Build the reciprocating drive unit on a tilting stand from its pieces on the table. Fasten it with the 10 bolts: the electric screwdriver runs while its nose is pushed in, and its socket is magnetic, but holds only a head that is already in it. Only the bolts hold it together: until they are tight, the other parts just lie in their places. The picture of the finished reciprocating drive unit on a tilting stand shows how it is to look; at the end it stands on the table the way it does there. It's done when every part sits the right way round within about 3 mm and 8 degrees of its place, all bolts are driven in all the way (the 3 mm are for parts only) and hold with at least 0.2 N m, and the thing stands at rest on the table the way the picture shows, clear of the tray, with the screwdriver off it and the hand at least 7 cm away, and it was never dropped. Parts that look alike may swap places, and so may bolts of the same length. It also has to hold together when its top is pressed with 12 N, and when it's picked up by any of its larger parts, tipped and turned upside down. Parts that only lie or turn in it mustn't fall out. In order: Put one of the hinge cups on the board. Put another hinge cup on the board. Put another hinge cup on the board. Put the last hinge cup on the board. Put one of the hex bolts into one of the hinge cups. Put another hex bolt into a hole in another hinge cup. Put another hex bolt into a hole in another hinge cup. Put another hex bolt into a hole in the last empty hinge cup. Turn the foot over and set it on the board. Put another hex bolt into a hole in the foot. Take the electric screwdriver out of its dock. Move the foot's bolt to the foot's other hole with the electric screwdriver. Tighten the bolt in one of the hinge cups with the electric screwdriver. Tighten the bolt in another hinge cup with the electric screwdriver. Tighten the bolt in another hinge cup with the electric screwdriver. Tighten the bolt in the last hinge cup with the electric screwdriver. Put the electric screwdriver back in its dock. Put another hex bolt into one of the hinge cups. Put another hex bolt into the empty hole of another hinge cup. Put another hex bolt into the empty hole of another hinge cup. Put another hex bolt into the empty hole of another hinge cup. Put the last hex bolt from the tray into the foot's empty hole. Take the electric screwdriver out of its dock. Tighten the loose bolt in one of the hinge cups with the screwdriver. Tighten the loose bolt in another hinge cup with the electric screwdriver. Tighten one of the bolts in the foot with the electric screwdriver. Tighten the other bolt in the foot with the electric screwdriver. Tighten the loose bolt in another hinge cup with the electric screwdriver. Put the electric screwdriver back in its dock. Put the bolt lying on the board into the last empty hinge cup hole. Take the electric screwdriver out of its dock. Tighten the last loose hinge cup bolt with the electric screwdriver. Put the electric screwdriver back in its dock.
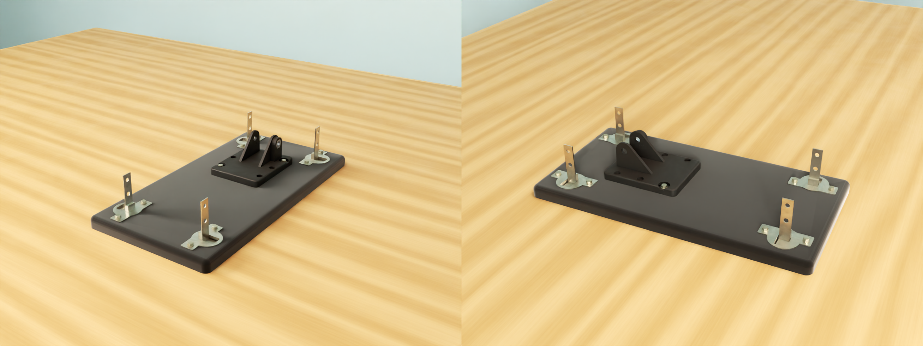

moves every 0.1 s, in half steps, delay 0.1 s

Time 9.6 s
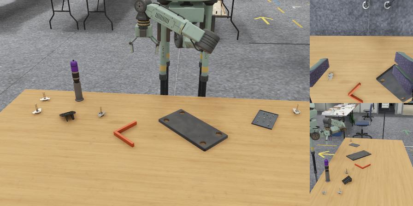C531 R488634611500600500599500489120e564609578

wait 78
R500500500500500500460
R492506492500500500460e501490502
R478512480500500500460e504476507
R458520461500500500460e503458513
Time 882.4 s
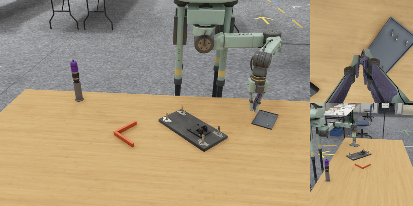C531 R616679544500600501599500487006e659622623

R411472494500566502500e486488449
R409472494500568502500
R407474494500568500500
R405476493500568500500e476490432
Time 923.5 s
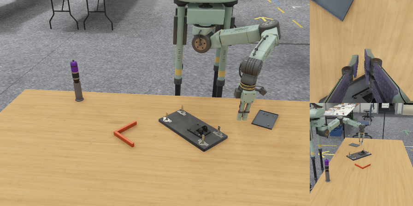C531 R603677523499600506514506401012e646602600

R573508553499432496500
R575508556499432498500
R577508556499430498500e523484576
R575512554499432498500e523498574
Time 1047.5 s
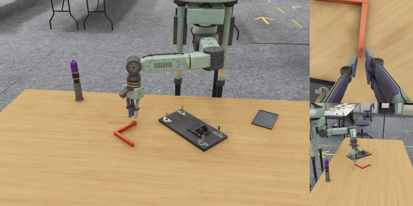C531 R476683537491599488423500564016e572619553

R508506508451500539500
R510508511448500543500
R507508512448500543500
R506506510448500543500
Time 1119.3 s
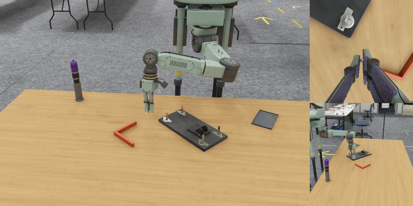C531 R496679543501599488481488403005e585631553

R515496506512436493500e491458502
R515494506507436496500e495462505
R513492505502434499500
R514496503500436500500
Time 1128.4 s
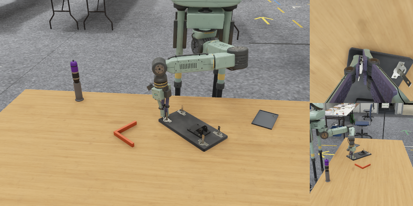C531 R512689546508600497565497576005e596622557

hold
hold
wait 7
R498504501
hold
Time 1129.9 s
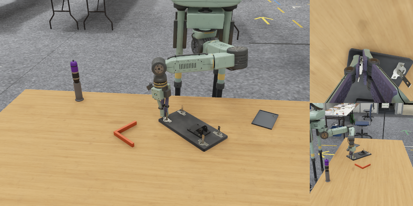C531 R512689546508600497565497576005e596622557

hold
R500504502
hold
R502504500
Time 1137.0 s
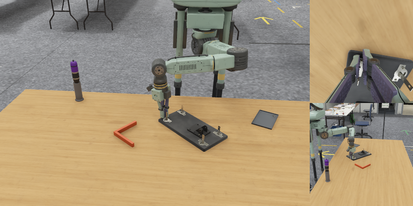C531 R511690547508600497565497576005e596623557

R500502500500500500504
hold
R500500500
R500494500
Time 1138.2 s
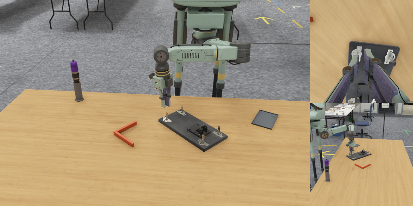C531 R518673547507600497579496562010e601616560

R583502504506564499500
R585504506507566498500e579518538
R587508507507568498500
R587508505505568497500
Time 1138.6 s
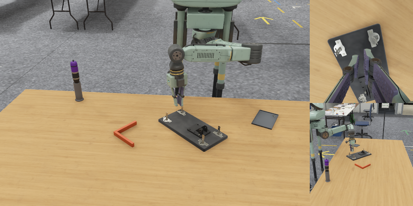C531 R536674548506600497598494519010e618620567

R585508505504570499500e575524547
R581510506504568499500
R581510506506568499500
R583512506507570498500e563498563
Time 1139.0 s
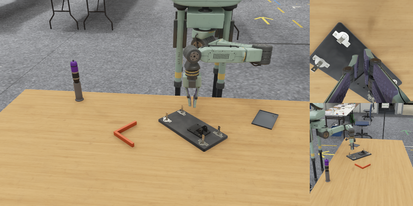C531 R553676548505600498595495471010e633626577

R585508505505570497500e561484571
R585504505502568499500
R585504505504568499500
R585506505504568499500e549522568
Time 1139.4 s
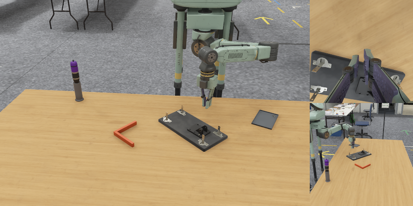C531 R571678549504600498570496429010e645627592

R589506507504570499500
R586504509504568499500e541490578
R587508507504568499500e534488578
R588508503502568499500
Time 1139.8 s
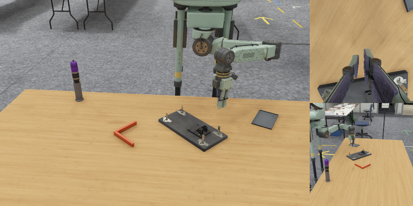C531 R589679550503600499529498404010e654627607

R587510505502570500500e526520570
R587508505502568500500
R587506505502570499500
R585506505502570499500
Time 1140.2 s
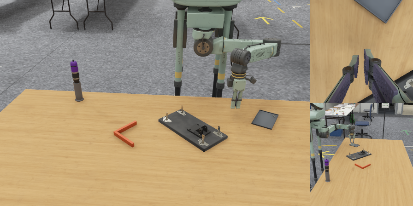C531 R604680551502600499487499401010e659632622

R582504504502570499500
R582504504502568500500e507510547
R584506502502570500500
R584508502502570500500
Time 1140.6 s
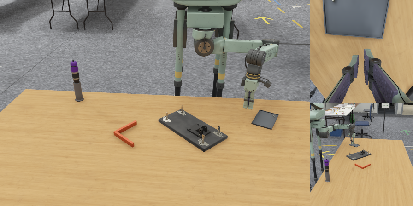C531 R621681552501600499443500418010e661635631

R584512502502570500500
R588506501500570500500
R585506505500570500500
R585508506500568500500
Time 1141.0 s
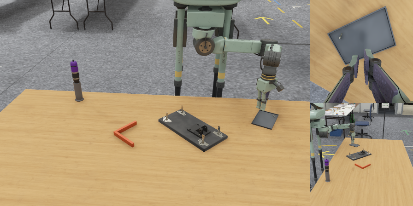C531 R639683552500600500411500455010e661638638

R568514507500556498500e501502521
R550520504500538498500
R526524502500522500500
R513524499
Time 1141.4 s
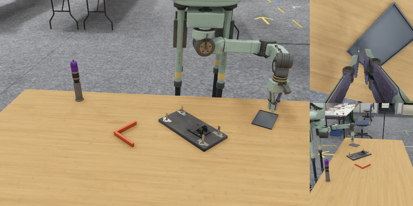C531 R650687553499600500401499484010e662640641

R500518498
hold
hold
R500500500
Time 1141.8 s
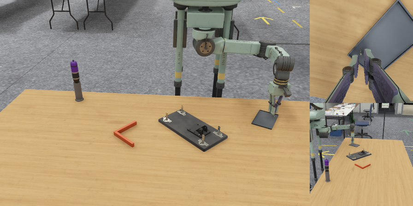C531 R650689553500600500401500484010e661641641

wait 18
R502506500
R502512500500502500500
R502516500
R502518500500502498500
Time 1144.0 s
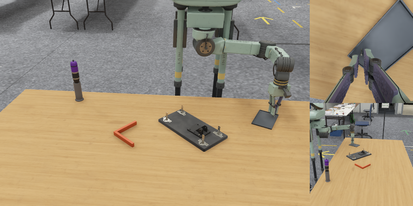C531 R650691553500600500401500485010e661642641

R500516500500502498500
R498514500
hold
R500504500
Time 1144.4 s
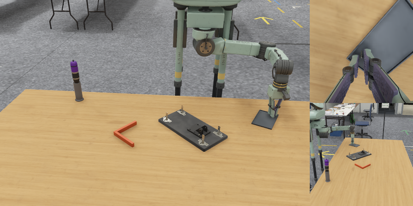C531 R650693552500600500401500485010e661643641

R500502500500500500490
hold
R500502500
hold
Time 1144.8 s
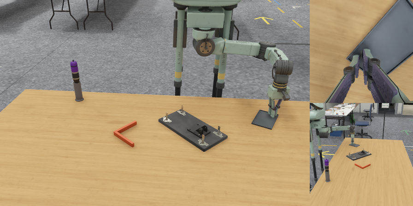C531 R650693553500600500401500485006e661643641

hold
hold
hold
hold
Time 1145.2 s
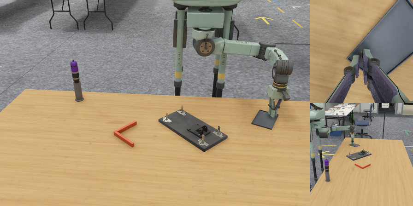C531 R650694553500600500401500485006e661643641

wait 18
R500500500
R500496500
R500488500
R500472502
R492460500500502500500
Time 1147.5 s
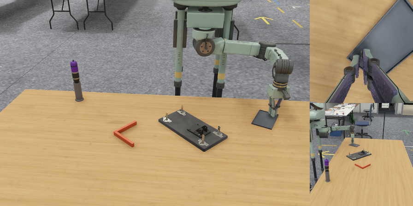C531 R650691553500600500401500485006e661642641

R469452499500504500500e502472492
R444452494500508500500e501446486
R420456491500512500500e501440478
R404462489500514502500
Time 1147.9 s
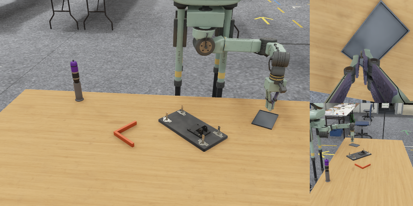C531 R637680552501600499400501492006e662633638

R396472487501514502500e497478454
R392468486501514502500
R391470490500516500500e490478442
R389476491500516502500
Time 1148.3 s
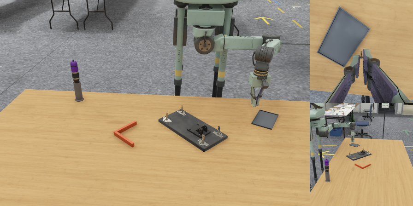C531 R615674550501600500400501503006e660628628

R387480489500516502500e484480430
R392482486501514502500
R390490487500514500500
R392498488500514500500e468490420
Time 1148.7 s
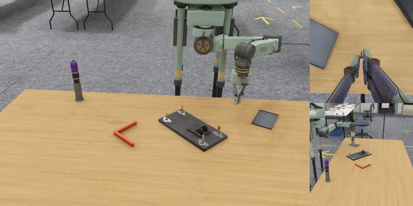C531 R596671548500600500401500511006e656625613

R390498487500516502500
R392498488500516502500e457488417
R391498490500514502500
R391502490500514502500e446486417
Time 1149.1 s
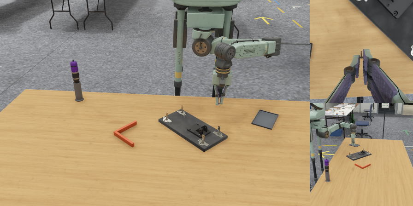C531 R573671545500600500403501522006e647622595

R392502488500516502500
R397502485500516500500
R394504486500514500500e428494425
R394502486500514502500
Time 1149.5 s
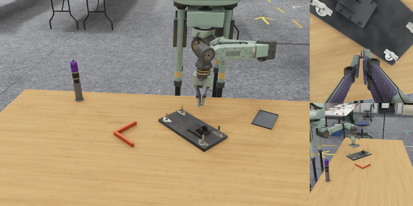C531 R551672543501600500405501532006e633620578

R391500490500516502500e419492435
R391498490500516502500
R393500490498514501500e413492444
R394502488498514501500
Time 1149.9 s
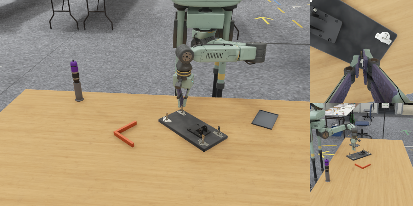C531 R529672541500600500409500542006e615619565

R394510488500514500500
R392520488500516500500e403508460
R394524488498516501500
R393524490498514501500e402510472
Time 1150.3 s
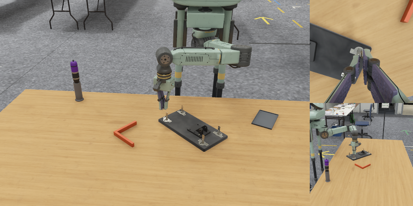C531 R507675539501600500415500552006e595620557

R391526490500514502500
R396530489500514502500e401514484
R400532488500514502500
R414530489498512501500
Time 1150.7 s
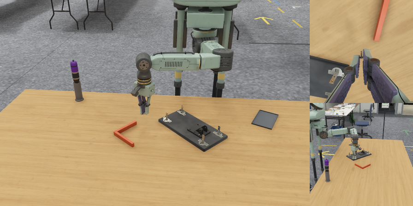C531 R483681537501600501421500561006e573623553

R438532491498510501500
R464534495
R486526497e492508500
R496516501
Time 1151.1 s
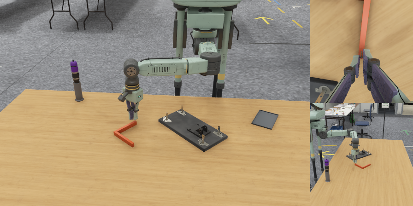C531 R476687536500600500423500564006e564627553

hold
hold
hold
hold
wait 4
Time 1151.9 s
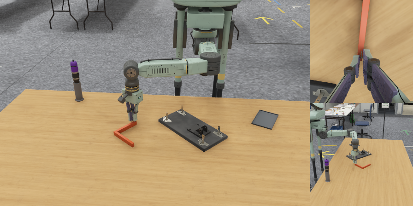C531 R476688536500600500423500564006e565627553

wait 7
R500502500
R498504500
R498506500
R500506500
R500506500
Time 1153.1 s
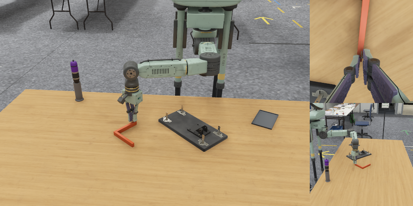C531 R476689536500600500423500564006e564627553

hold
hold
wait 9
R500500500500502500514
R500500500500502500506
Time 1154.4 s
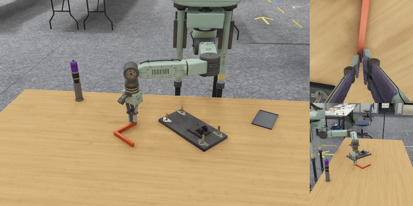C531 R476689536500600500423500564006e564628553

hold
hold
hold
hold
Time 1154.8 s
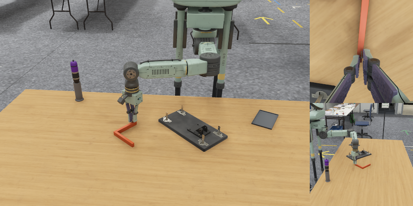C531 R476689536500600500423500564009e564628553

hold
hold
hold
R500498500
R500492502
